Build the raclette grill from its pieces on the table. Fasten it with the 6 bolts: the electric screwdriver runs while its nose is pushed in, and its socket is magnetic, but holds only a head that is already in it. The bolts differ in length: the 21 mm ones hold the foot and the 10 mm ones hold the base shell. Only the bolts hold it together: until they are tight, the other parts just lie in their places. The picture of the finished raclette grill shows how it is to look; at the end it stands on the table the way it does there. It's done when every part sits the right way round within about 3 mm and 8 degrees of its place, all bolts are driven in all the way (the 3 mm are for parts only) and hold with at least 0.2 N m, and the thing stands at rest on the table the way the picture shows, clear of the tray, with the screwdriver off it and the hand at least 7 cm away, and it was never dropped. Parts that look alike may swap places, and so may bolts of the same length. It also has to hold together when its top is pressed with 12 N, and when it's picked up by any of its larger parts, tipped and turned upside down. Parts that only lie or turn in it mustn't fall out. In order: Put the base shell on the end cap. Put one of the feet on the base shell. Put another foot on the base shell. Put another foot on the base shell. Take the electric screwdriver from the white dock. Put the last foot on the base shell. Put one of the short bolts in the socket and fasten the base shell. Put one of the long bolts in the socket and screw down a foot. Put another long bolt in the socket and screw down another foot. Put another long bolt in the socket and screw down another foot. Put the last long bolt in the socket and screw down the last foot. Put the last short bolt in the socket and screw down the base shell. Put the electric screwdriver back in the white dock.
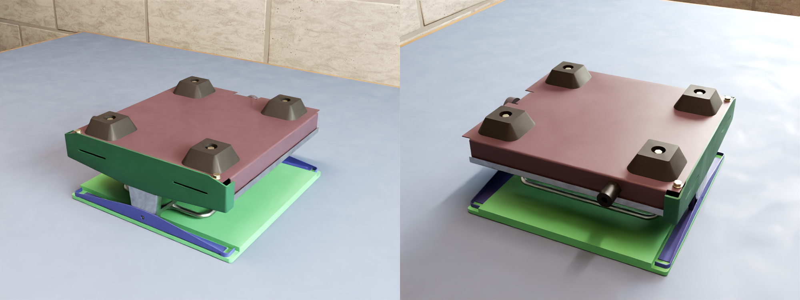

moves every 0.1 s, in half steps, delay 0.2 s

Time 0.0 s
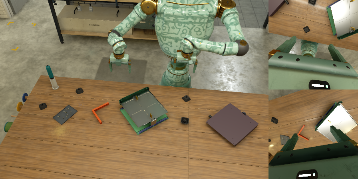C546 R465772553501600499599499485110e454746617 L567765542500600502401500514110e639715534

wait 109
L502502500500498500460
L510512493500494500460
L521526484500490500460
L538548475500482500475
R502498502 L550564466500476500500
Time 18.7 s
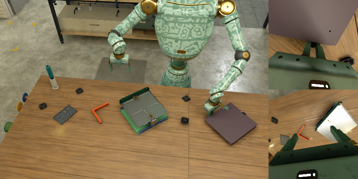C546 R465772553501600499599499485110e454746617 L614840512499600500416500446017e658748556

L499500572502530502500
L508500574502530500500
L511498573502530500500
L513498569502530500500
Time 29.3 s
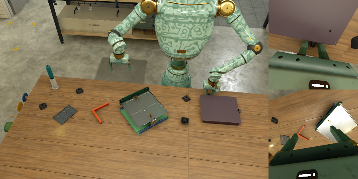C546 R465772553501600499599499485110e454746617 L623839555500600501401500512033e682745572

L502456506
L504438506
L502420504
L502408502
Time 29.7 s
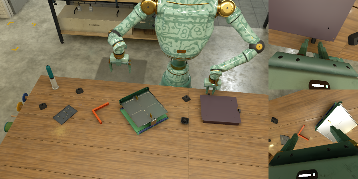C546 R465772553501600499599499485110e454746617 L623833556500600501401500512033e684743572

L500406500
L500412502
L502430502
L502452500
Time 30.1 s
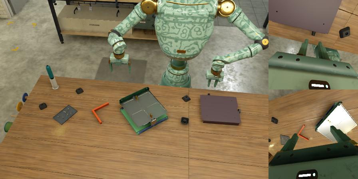C546 R465772553501600499599499485110e454746617 L623814556499600500401499512033e690735571

L500474500
hold
hold
hold
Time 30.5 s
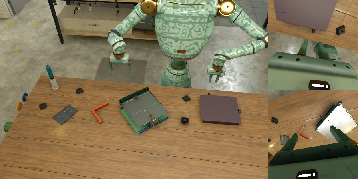C546 R465772553501600499599499485110e454746617 L623805556500600501401500512033e692730571

hold
B500504500
B500514500
B500526500
B500536500
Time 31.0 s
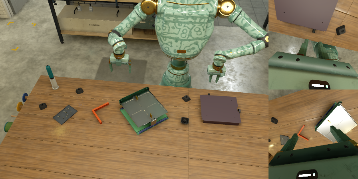C546 R466772553501600499599499485110e455746617 L624805556500600501401500512033e693730570

B500541500
B500542500
R498500500 B500537500
B500528500
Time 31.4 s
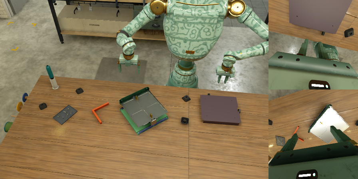C546 R482772550500600499599499485110e469746615 L640805554500600501401500512033e706730568

B500517500
B500506504
B500501515
B500499529
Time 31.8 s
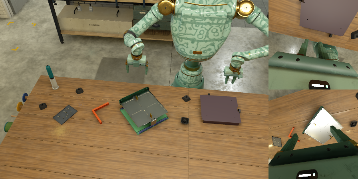C546 R492772549500600499599500485110e480746613 L650805552499600501401499512033e718730566

B500499543
B500500555
B500500564
B500500571
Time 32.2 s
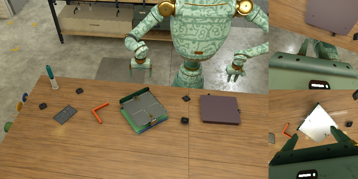C546 R500772538501600499600499495110e482746603 L657805557500600501400500502033e722730576

B500500575
B500500573
B500500571
B500500564
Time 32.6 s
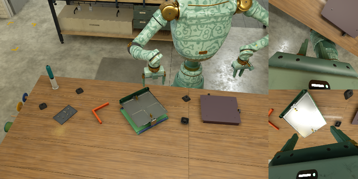C546 R520772519501600499599499515110e489746580 L669805570499600501402500481033e730730601

B500500554
B500500541
B500500527
B500500513
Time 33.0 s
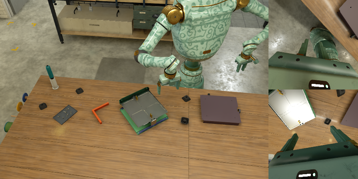C546 R540772506501600500595499533110e499746559 L678805583499600501407500464033e732730626

hold
hold
hold
hold
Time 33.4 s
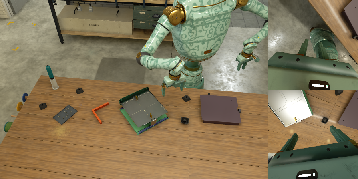C546 R544772504501600500593499536110e503746554 L679805586499600501408500461033e732730633

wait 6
R500504500 L500504500
R500514500e500514500 L500514500e498520502
R500530500e498530498 L500530502e498540504
R500544500e496544496 L498544502e500554504
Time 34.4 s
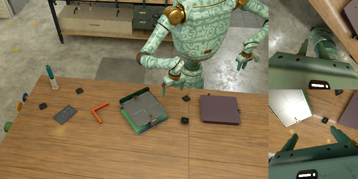C546 R544772504501600500593499536110e503746554 L679805586499600501408500461033e732730632

R500554500e498554496 L500554500e502562502
R500560500e496562494 L500560500e502570500
R500564500e495568492 L500562500e504574500
R500562502e493570488 L500562500500500500500e508576497
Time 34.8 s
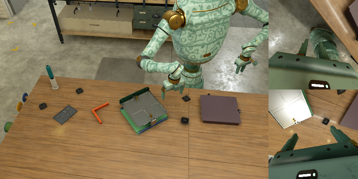C546 R544781504501600500593499536110e503755554 L679814586499600501408500461033e731740633

R500556502500500500500e489568485 L500556500e512574495
R498548502e487560483 L500548502e514568495
R498534500e485550481 L500534502e516556497
R500518500e487534483 L502518500e514540497
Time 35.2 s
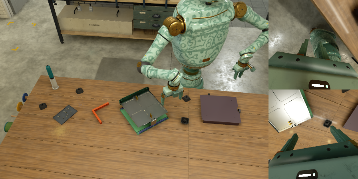C546 R544795504501600500593499536110e503767555 L679828586500600501408500461033e730754634

hold
hold
R498498502
hold
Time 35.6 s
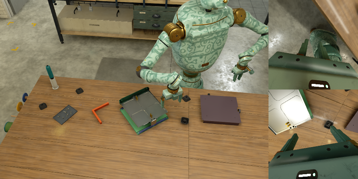C546 R544799504501600500593499536110e501774553 L679832586499600501408500461033e732762634

hold
hold
hold
hold
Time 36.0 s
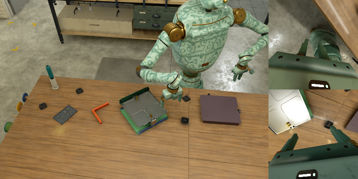C546 R544799504501600500593499536110e501773553 L679832586499600501408500461033e732761634

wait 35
R500500500
R498504498498502502500
R496508496496502506500
R492514495495504510500
R487518491493506515500
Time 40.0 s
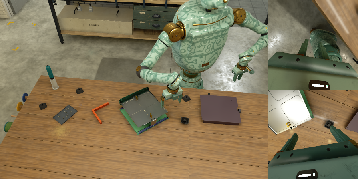C546 R544800504500600499594501535110e502773553 L679832586499600501408500461033e732761634

R485524489493506519500
R483526485490506521500
R479528484486506525500
R477530484484506529500
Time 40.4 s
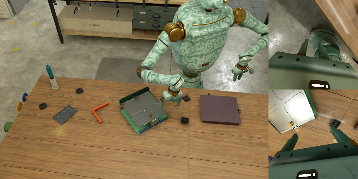C546 R541804502488599495594513531110e502774553 L679832586499600501408500461033e732761634

R474528480480506534500
R472526480477506536500e508516499
R474522480473504538500
R478516480469500538500
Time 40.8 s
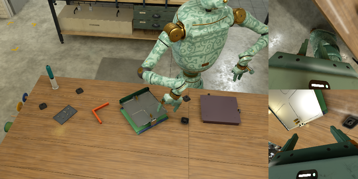C546 R536810497466592483590537524110e504775553 L679832586499600501408500461033e732761634

R482506477465496541500
R489500481461492541500
R501492480457488541500
R512480479455482543500e515514507
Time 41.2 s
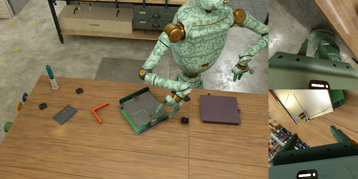C546 R531813493442572463574566511110e506779554 L680832586500600501408500461033e732762633

R526452466454470554500
R538406441459458575500
R556358424466456603500
R585328431467466627500
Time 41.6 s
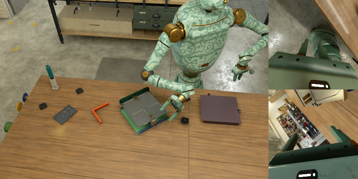C546 R534805486432531434545589496110e509782555 L680832586499600501408500461033e732762633

R617318459466480641500
R648324497459498649500
R673346535449516650500e535494463
R698380567437534649500
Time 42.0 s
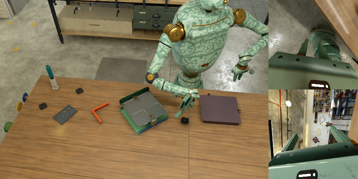C546 R555769474454456423458587475110e516783549 L680832586499600501408500461033e732762633

R711422593420548642500e539486459
R717468606406562631500
R712504604386576617500e551478452
R707532591365586598500
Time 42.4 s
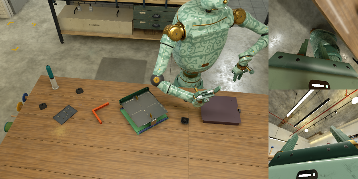C546 R599747490516408464403491479110e525782542 L680832586500600501408500461033e732762633

R692550570349584577500e568462441
R672566551342574556500
R644576527341560542500
R623582503338548532500
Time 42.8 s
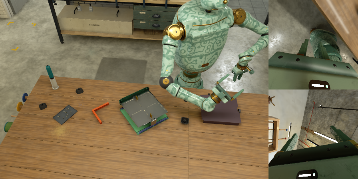C546 R642757508570432523439459568110e538777532 L680832586500600501408500461033e732762633

R598584493348528527500
R561586509380498529500
R523592536417474542500e534446473
R491596545442466552500
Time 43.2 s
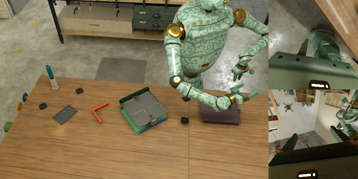C546 R666775509589492545462543582110e553766522 L680832586500600501408500461033e732762633

R470598534452468558500e523454480
R457594511454474558500
R449588490454478556500e521458486
R444574472456482551500
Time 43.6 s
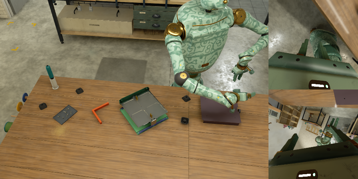C546 R663797517569545557428551547110e559756517 L680832586499600501408500461033e732762633

R439564458456486549500e519462491
R440550446457490545500
R444536442459494541500e516466493
R447524440463496537500
